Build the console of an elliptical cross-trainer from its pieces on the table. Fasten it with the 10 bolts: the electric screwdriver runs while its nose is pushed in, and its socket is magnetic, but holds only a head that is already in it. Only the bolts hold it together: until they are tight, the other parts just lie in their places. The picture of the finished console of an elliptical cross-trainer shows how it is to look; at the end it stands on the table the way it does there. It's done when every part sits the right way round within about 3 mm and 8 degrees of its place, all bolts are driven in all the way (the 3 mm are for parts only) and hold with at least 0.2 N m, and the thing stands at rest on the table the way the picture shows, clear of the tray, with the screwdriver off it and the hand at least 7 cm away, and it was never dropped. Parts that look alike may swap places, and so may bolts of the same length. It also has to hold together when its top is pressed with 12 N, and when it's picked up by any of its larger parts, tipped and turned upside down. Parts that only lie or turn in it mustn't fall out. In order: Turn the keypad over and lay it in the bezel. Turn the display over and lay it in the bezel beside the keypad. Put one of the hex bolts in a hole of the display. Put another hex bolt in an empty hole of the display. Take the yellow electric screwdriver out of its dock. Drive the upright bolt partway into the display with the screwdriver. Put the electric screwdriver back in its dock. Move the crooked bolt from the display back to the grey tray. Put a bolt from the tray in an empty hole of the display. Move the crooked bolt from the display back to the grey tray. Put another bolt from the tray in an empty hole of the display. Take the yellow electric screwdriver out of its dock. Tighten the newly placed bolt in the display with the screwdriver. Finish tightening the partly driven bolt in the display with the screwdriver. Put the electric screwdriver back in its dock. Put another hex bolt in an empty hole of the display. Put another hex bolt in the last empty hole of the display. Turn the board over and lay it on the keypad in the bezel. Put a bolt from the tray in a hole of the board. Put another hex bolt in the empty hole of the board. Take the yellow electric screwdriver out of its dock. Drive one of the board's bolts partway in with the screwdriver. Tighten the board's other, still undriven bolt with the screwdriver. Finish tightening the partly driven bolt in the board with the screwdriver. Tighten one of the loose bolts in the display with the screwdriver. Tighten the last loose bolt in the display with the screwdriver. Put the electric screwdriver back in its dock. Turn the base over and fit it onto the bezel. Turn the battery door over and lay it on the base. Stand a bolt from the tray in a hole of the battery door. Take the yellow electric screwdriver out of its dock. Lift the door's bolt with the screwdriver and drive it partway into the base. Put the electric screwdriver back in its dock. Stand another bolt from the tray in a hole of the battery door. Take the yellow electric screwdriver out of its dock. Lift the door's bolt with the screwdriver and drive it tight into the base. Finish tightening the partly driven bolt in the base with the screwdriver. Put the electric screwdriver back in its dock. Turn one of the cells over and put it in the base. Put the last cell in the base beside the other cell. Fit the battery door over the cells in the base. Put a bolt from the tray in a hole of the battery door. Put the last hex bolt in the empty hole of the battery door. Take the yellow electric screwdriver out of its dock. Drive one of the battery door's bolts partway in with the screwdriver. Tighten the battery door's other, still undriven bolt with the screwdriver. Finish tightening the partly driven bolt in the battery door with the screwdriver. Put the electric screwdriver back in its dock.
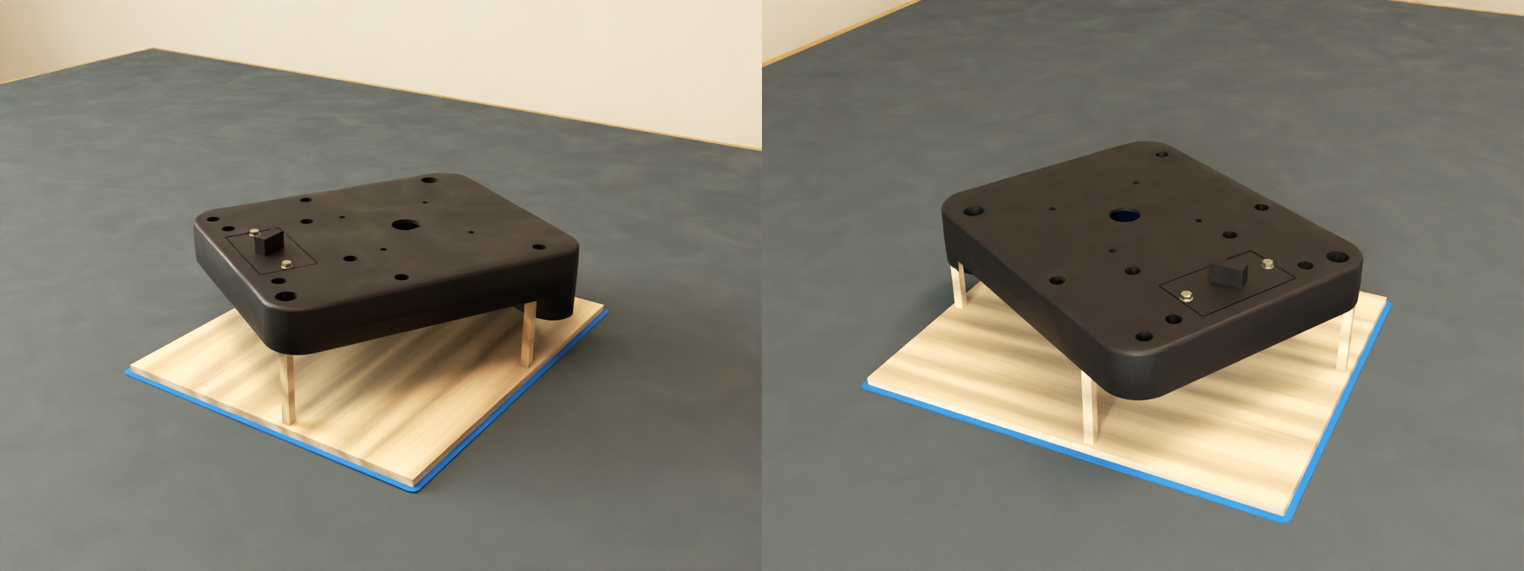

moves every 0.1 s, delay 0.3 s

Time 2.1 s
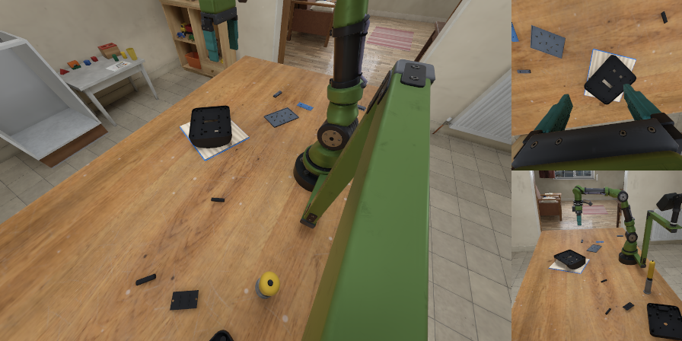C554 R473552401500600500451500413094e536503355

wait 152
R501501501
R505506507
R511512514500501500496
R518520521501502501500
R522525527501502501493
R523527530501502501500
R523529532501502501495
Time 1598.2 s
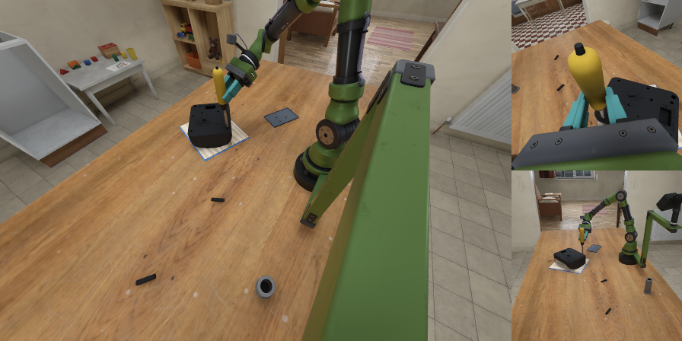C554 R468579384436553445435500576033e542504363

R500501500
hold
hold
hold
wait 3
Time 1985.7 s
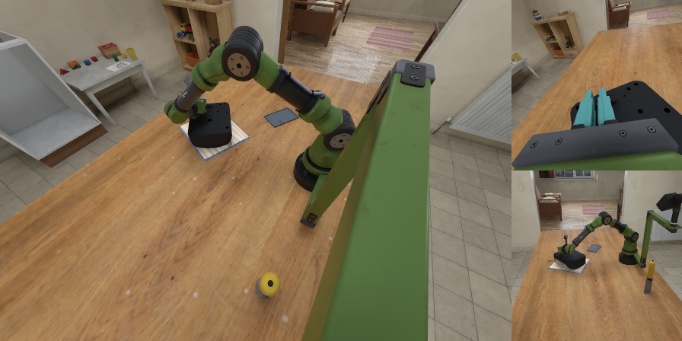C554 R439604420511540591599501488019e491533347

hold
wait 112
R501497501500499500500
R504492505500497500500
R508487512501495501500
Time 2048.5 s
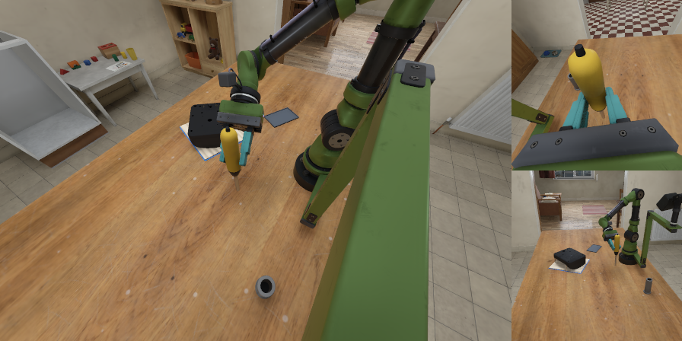C554 R484572310480553418403500523033e559500342

R483498550500512500500
R483499550500512500500
R482501549500512500500
R482501548500512500500
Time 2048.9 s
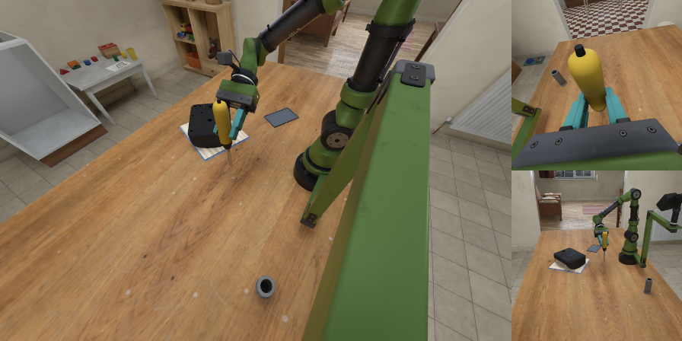C554 R477572332466553423409500540033e554500344

R484499549500512500500
R485498551500512501500
R485497553500512501500
R484497553500513500500
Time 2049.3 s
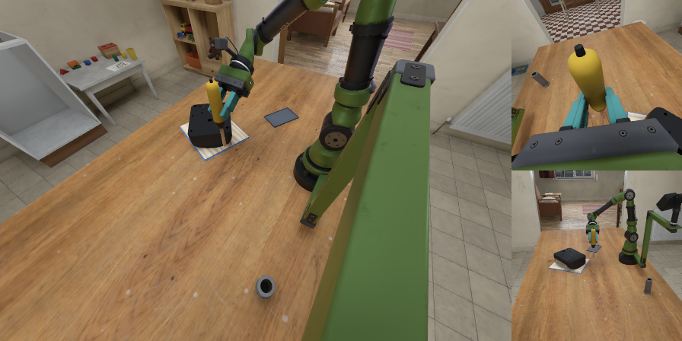C554 R469572354453553430417500556033e546501348

R483498552500513500500
R482499551500512500500
R482498551500512500500
R483498551500513501500
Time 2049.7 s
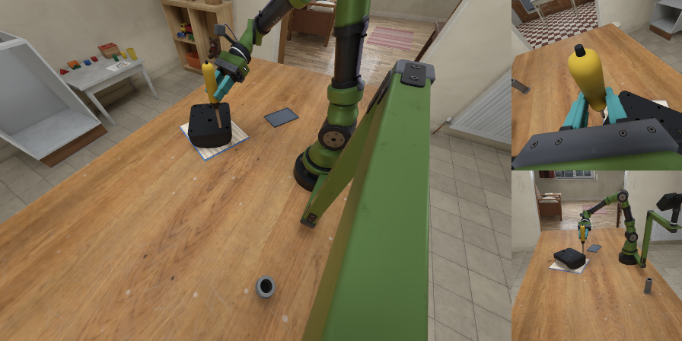C554 R462572377440553440429500571033e537503355

R484498550500513501500
R486499547500512501500
R489500543500510500500
R492504532500508500500e486512512
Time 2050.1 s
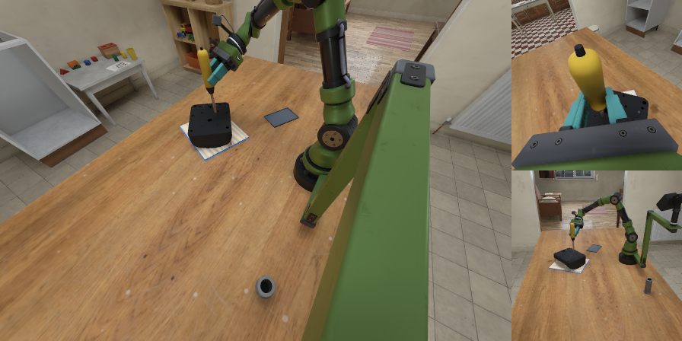C554 R455571400430553452443500582033e528508363

R495508520500506501500
R496509509
R498508504
R499506501
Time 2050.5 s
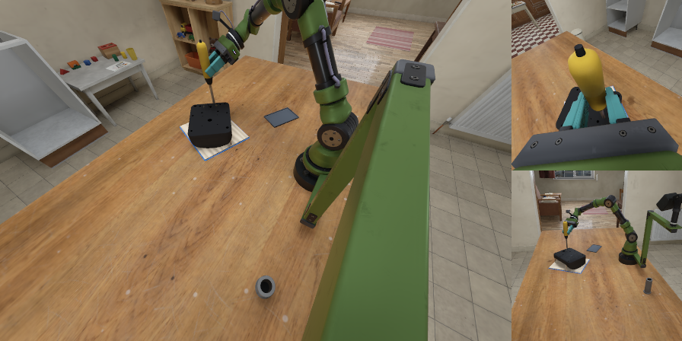C554 R451573416424553461455501589033e521513371

R501504500
hold
hold
hold
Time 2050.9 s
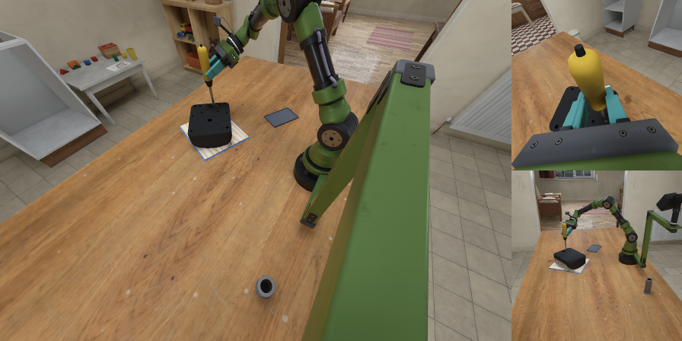C554 R450576418424553463456500590033e519515372

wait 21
R501500502
R503500504
R505501505
R504502505
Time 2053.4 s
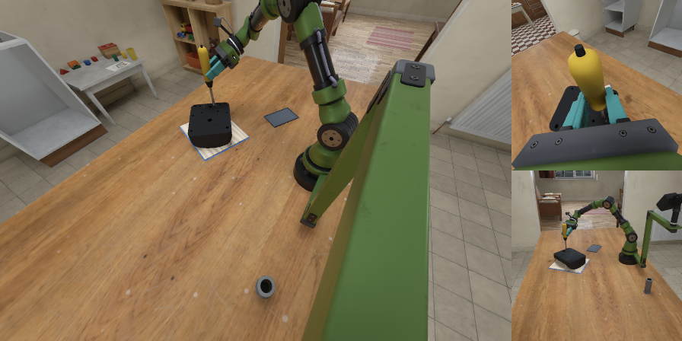C554 R450576418424553463456500590033e519515373

R503503503
R501503501
R501503500
R501503500
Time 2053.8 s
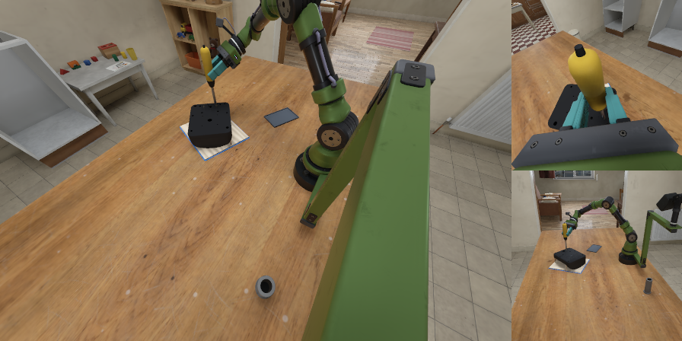C554 R452577420424553463456500590033e519516374

R501503500
hold
R501504500
R500505500
